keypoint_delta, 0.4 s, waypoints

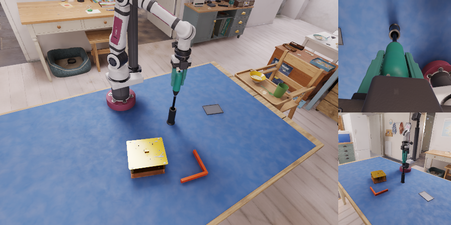R 97 538 745, 0 100 0, -96 0 -27, 36. Camera 812, 8 70 71, 99 -11 0

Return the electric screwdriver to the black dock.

R501507500465500489534501508
